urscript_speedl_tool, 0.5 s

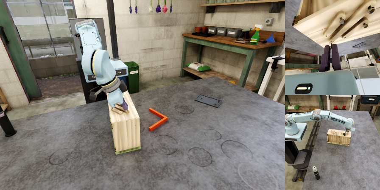R -76 316 502, 40 91 8, -14 -3 99, 6. Base. Camera 521, -1 48 88, 100 2 0

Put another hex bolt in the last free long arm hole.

speedl(in_tool([0.002, -0.001, 0.006, 0.00, 0.00, 0.00]), a=5)
rq_move(255)
set_base([0.000, 0.000, 0.000])
